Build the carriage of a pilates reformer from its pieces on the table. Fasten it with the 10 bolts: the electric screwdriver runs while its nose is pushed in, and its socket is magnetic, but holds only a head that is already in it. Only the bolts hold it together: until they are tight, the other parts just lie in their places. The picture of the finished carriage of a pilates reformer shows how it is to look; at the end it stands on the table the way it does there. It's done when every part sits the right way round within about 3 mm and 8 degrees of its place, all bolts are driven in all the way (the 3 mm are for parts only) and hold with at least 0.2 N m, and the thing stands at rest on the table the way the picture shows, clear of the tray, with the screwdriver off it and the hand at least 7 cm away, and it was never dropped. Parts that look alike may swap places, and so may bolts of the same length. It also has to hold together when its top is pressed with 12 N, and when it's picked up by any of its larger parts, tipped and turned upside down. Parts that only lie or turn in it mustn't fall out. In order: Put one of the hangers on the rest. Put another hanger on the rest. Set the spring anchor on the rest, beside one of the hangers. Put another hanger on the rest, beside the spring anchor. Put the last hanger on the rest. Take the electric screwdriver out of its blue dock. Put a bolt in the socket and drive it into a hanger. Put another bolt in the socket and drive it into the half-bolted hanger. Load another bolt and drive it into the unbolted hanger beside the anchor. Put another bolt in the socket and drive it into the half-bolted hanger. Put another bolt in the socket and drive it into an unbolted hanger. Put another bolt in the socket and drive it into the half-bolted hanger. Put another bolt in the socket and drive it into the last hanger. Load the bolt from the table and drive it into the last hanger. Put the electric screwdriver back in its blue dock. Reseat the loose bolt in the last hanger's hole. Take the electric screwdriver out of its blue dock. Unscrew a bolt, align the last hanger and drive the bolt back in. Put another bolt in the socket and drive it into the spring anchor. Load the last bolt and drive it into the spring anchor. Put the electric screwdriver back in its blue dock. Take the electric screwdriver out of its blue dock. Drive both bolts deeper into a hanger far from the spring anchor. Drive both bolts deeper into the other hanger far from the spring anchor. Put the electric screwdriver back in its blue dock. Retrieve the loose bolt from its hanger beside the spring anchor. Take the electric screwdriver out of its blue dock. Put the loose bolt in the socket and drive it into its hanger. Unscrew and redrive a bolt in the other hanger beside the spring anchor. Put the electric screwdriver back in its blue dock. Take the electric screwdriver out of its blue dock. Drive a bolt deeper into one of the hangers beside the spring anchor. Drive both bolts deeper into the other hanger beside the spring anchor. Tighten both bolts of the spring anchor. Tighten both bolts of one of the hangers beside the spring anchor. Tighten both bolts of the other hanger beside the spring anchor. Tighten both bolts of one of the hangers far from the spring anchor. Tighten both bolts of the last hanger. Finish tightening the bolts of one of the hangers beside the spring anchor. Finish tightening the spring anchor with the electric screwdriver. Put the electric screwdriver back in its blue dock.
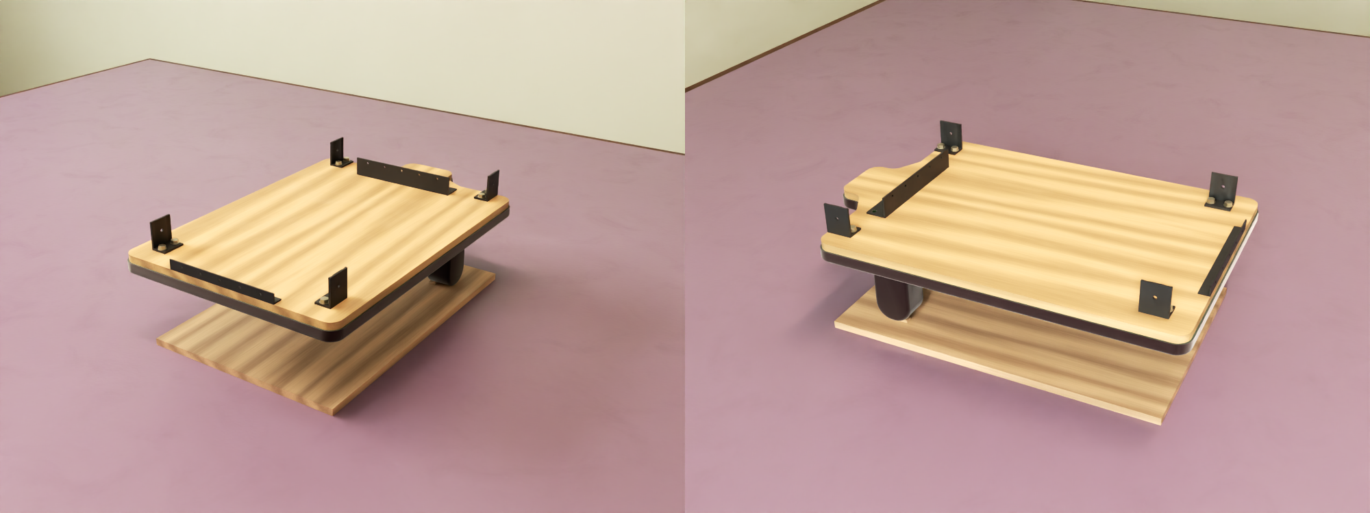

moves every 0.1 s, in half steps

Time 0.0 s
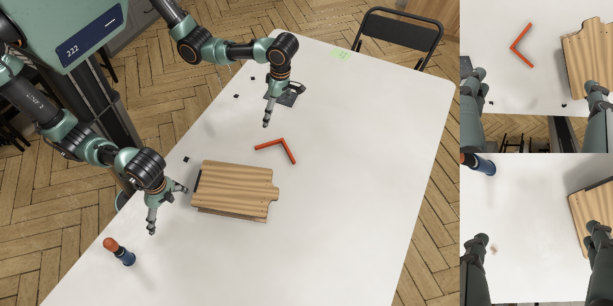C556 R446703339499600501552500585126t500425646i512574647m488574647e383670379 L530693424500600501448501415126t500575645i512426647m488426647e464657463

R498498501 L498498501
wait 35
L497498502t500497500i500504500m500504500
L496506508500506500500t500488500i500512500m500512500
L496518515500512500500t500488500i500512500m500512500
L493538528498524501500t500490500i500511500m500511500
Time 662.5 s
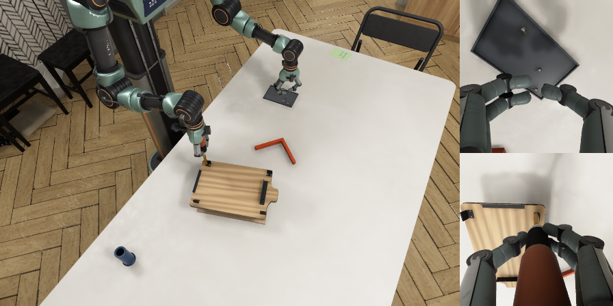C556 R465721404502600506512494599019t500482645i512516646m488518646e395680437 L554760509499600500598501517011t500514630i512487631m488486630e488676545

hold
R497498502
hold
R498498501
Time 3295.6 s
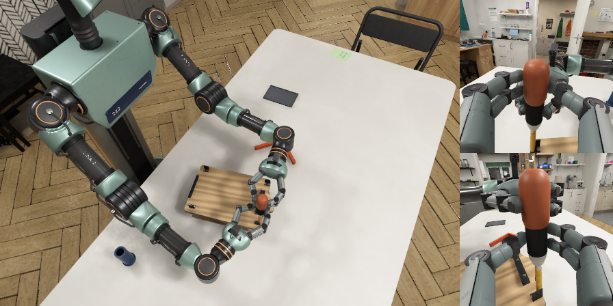C556 R513721345566501575575500434023t500481644i512520646m488520646e412706350 L515710348465503406406499535028t500522645i512477646m488477646e472705451

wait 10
Rt500530484
hold
hold
hold
hold
hold
hold
R497500502 L498500504
R495506504 L498504504
R497510502 L498508504
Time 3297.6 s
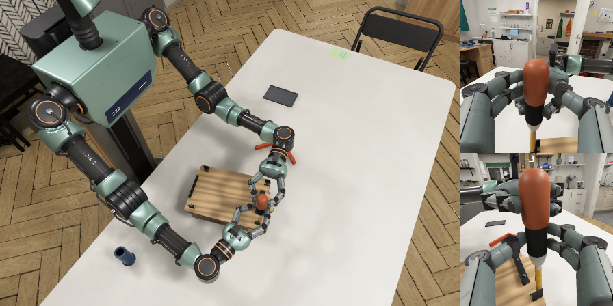C556 R513721345566501575575500434023t500480644i512520646m488520646e412706350 L515710348465502406406500535028t500522645i512477646m488477646e473705451

R497514502 L500512503
R497512502 L500510503
Rm500473488 Lm500525490
R498508501t500529485i500472488 Li500523492
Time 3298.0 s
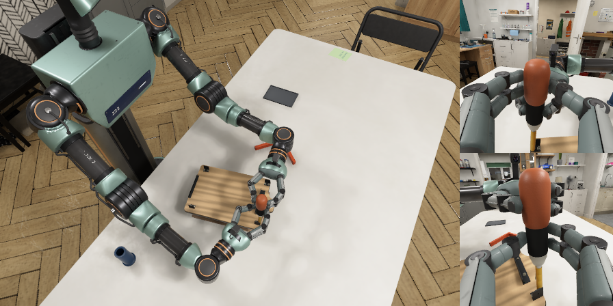C556 R513722346566501575575499434022t500481644i512520646m488520646e413705349 L515711348465502406406500535028t500522645i512478645m488478645e473705451

hold
L498506501501502502500
L498506501
hold
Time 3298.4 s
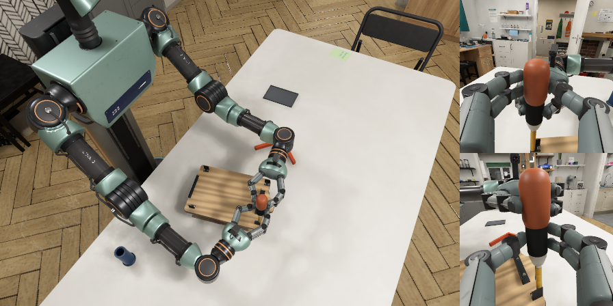C556 R513722345566501575575499434022t500481644i512520646m488520646e413705349 L515711348465502406406500535028t500522645i512478645m488478645e473704451

hold
hold
hold
R497504502 L497502502
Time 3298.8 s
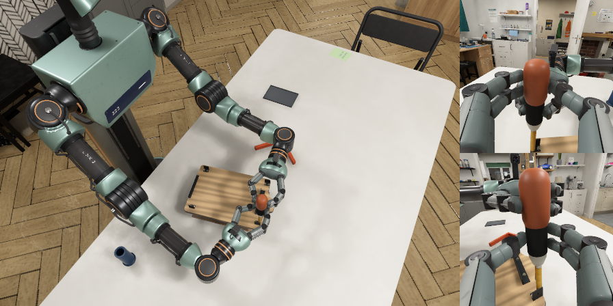C556 R513722346566501575575499434023t500481644i512520646m488520646e413705349 L515711348465502406406500535028t500522645i512478646m488478645e473704451

R497500502 L497498502
R496496501 L497494502
R497494500 L497492502
hold
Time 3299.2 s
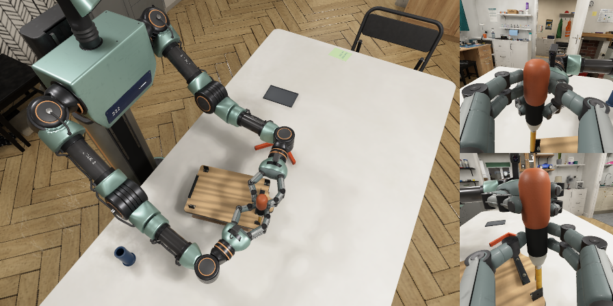C556 R513721345566501575575500434023t500481644i512520646m488520646e413706349 L515710348465502406406499535028t500522645i512477646m488478646e473705451

hold
hold
hold
hold
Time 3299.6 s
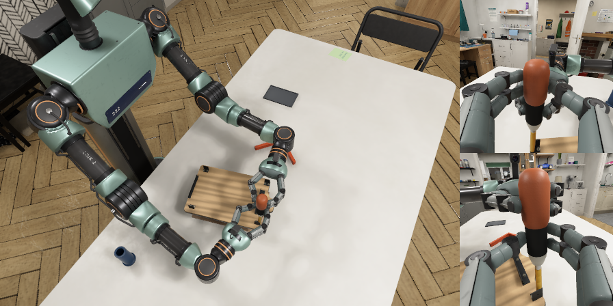C556 R513721345566501575575500434023t500480644i512520646m488520646e413706349 L515710348465502407406499535028t500522645i512477646m488478646e473705451

hold
hold
hold
hold
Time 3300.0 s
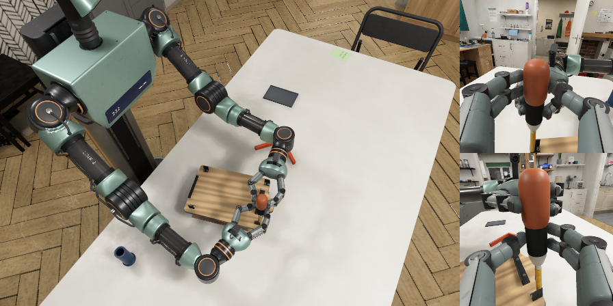C556 R513721345566501575575500434023t500480644i512520646m488520646e413706349 L515710348465502407406499535028t500522645i512477646m488478646e473705451

R497502502
R497504502 L497502502
R497508502 L497506502
R497508502 L498508501
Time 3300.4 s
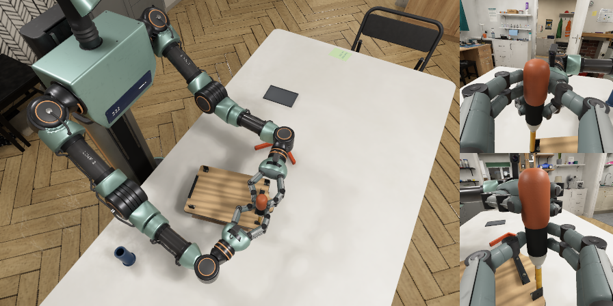C556 R513722345566501575575499434022t500481644i512520646m488520646e413706349 L515710348465502407406499535028t500522645i512477646m488478646e473705451

Rt500530485m500473487
L500502503
hold
hold
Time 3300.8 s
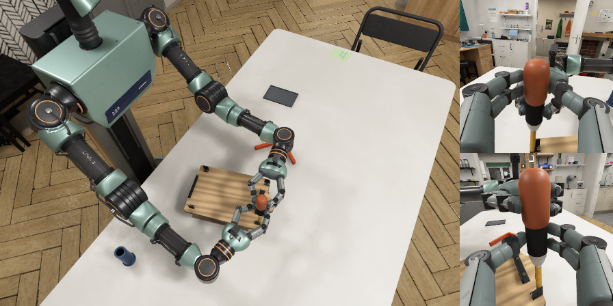C556 R513722345566501575575499434023t500481644i512520646m488520646e413705349 L515711348465502407406499535028t500522645i512478646m488478645e473705451

Lm500524490
hold
hold
R500498503 L500496503
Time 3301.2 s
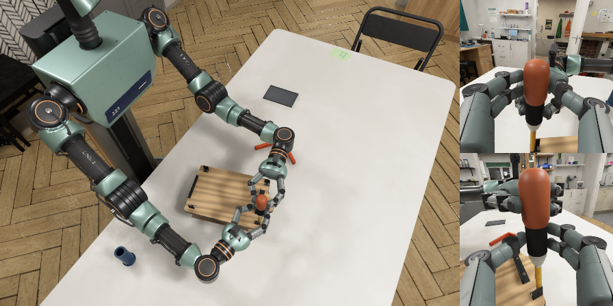C556 R513722345566501575575499434023t500480644i512520646m488520646e413705349 L515711348464502407407499536028t500522645i512478646m488478645e473705451

R500494503 L498492501
R497494502 L497492502
R497496502 L497494502
hold
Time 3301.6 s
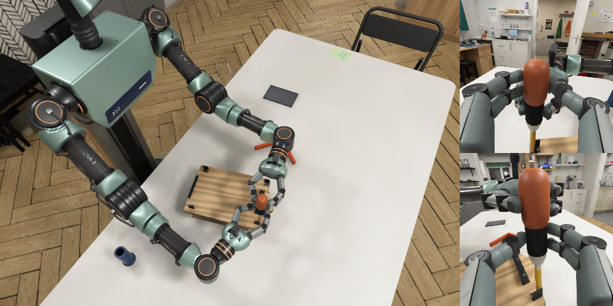C556 R513721345566501575575500434023t500480644i512520646m488520646e412706350 L515710348464502407407499535028t500522645i512477646m488477645e473705451

hold
R497498502 Li500524491
hold
hold
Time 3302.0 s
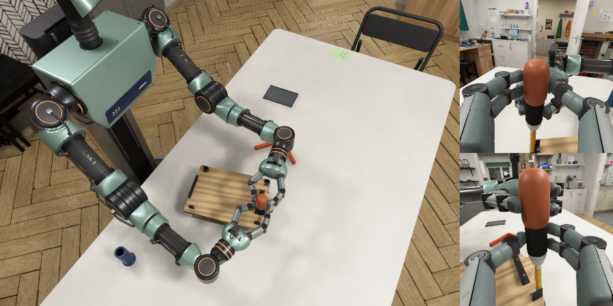C556 R513721345566501575575500434023t500480644i512520646m488520646e412706350 L515710348464502407407499536028t500522645i512477646m488478645e473705451

hold
hold
hold
R497502502 L497500502
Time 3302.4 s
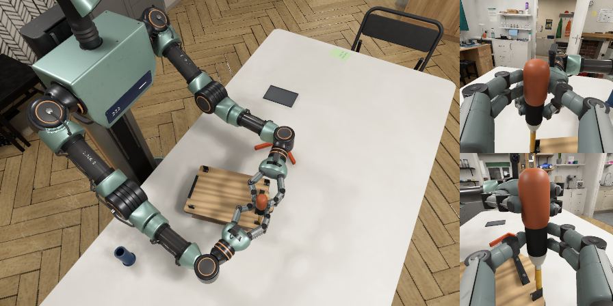C556 R513721345566501575575500434023t500480644i512520646m488520646e412706350 L515710348464502407407499536028t500522645i512477646m488478645e473705451

R497504502 L497504502
R497508502 L498506504
R498508504 L498506504
hold
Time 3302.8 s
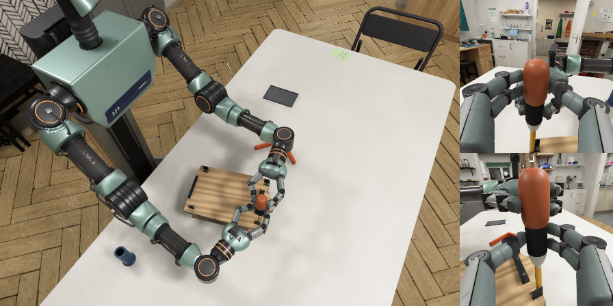C556 R513722345566501575575499434022t500480644i512520646m488520646e413705349 L515711348465502406406499535028t500522645i512478646m488478645e473705451

Lm500524491
L500502503
hold
L498502501
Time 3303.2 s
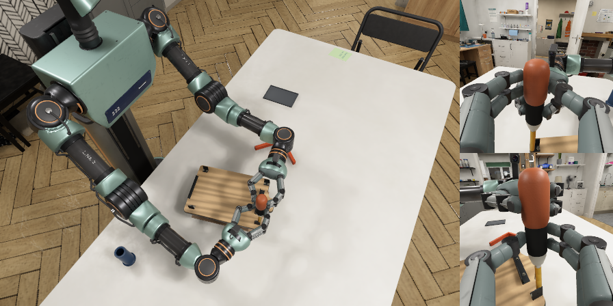C556 R513722345566501575575499434023t500480644i512520646m488520646e413705349 L515711348465502407407499535028t500522645i512477646m488477645e473705451

hold
hold
R497502502 L498500501
R497498502 L498496501
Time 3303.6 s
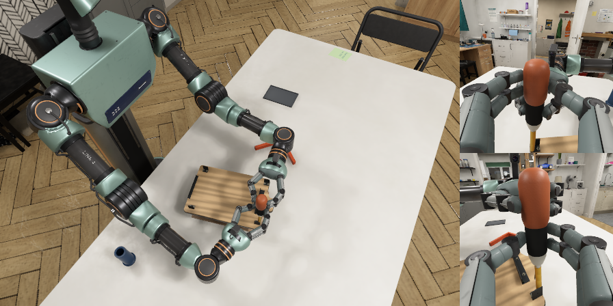C556 R513722345566501575575499434023t500480644i512520646m488520646e413705349 L515711348464502407407499536028t500522645i512477646m488477645e473705451

R497494502 L498492501
R497494502 L498492501
R497494502
hold
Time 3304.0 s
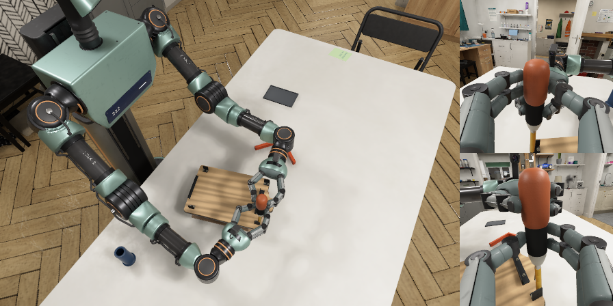C556 R513721345566501575575500434023t500480644i512520646m488520646e412706350 L515710348464502407407499536028t500522645i512477646m488478645e473705451

L497496502
hold
Rm500474488
hold
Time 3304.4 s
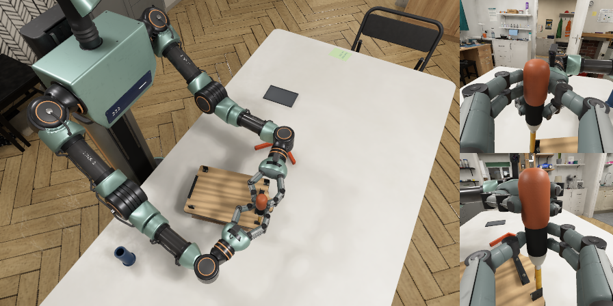C556 R513721345566501575575500434023t500480644i512520646m488520646e412706350 L515710348465502407407499535028t500522645i512477646m488477645e473705451

hold
Rt500518493i500484494m500485494
Rt500502500i500498500m500498500
Rt500499500i500501500m500501500 Lt500468484
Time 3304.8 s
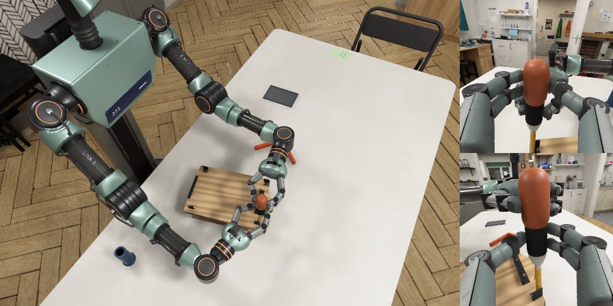C556 R513721345566501575575500434024t500479645i512520647m488520646e412706350 L515710348464502407407499536028t500522645i512477646m488477646e473705451

Rt500498500i500502500m500502500
Rt500497500i500503500m500503500
Rt500493500i500508500m500507500
Rt500492500i500509500m500508500
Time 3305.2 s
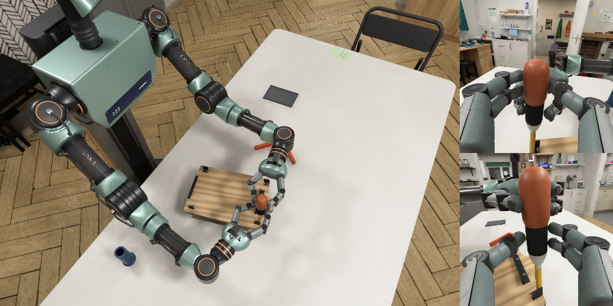C556 R513721345566501575575500434032t500475645i512525647m488524646e412706350 L515710348464502407407499536028t500522645i512477646m488477646e473705451

Ri500506500m500506500
hold
hold
L498496504
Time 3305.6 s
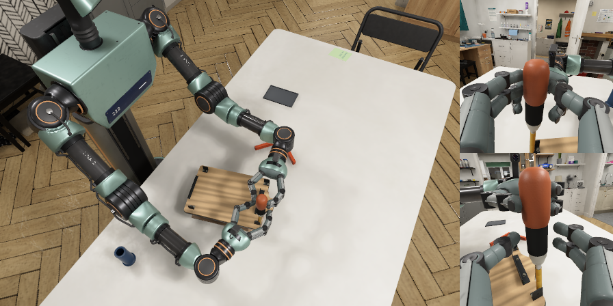C556 R513721345566501575575500434044t500469645i512530647m488530646e412706350 L515710348464502407407499536028t500522645i512477646m488477646e473705451

R500494503 Lt500469484
L498494504
R498494504 L498492504
R495494504 Lm500525490
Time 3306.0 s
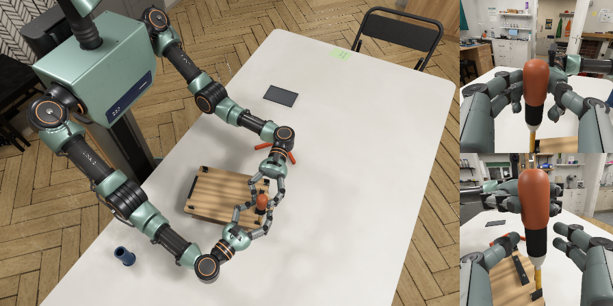C556 R513721345566501575575500434044t500469645i512530647m488530646e412706350 L515710348464503407407499536028t500521644i512477646m488477646e473705451

R495492504 L497490502
L497490502i500525490
R497492502 L497488502
R497492502 L498490504
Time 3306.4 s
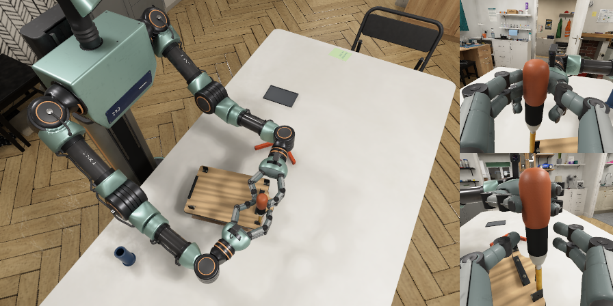C556 R513720345566501575575500434044t500469645i512530647m488530646e412706350 L515709348464502407407499536027t500521644i512477646m488477646e473705451

R497490502 L497490502
R498492504 L497492502
R498492504 L497492502
R498492504 L497492502
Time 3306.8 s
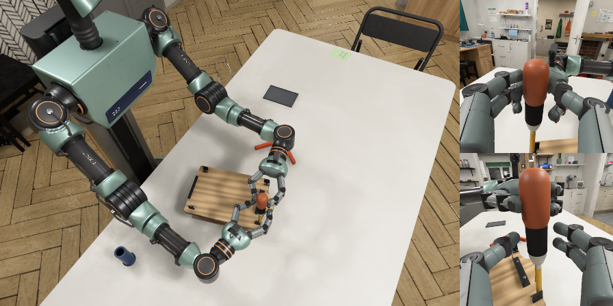C556 R513719345566501575575500434044t500469645i512530647m488530646e412707350 L515708348464503407407499536027t500521644i512477646m488477646e472705451

hold
hold
hold
hold
hold
hold
hold
hold
hold
hold
hold
hold
hold
Lt500470485
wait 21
Li500526490
hold
hold
hold
hold
hold
hold
hold
hold
hold
hold
hold
hold
hold
hold
hold
hold
hold
hold
R495496504 L495496504
R489498506502500499500 L489498506
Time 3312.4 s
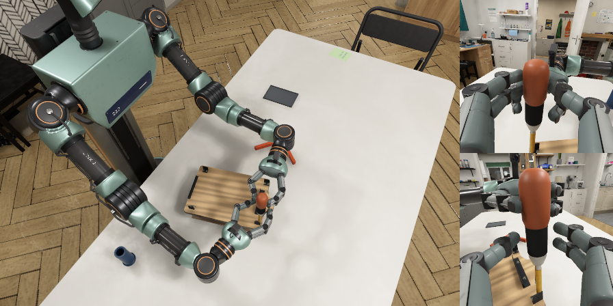C556 R513719345566501575575500434044t500469645i512530647m488530646e412707350 L515707348464502407407499536028t500521644i512477646m488477646e472705451

R483500507 L485498506
R480500507502500499500 L482500509
R482502506 L484500509
L489500506i500526489m500526490
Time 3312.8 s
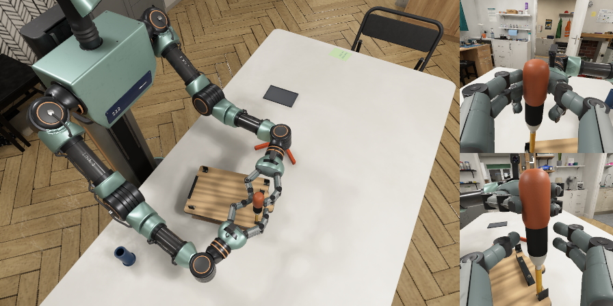C556 R510719346566500575575500434044t500469645i512530647m488530646e408710351 L512708349464503407407499536028t500521644i512477646m488477646e469709452

R495502504 Lt500470486
R498500501 L498500501
R498502501
R497502502 L498502504
